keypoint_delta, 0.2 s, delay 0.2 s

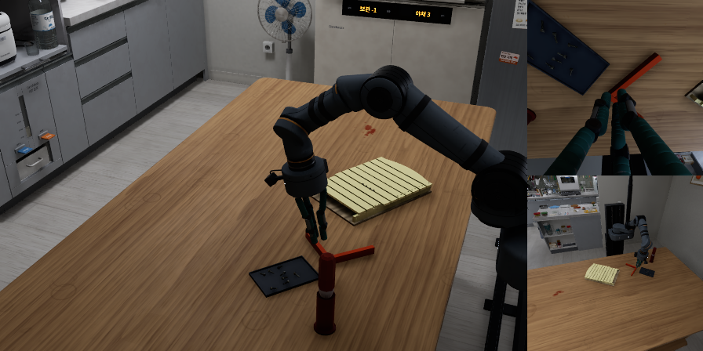R 115 872 1245, 20 98 -3, -32 10 94, 14. Base. Camera 945, -1 49 87, 100 2 0

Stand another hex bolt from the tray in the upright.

R479502468491499481512500484 B500500500
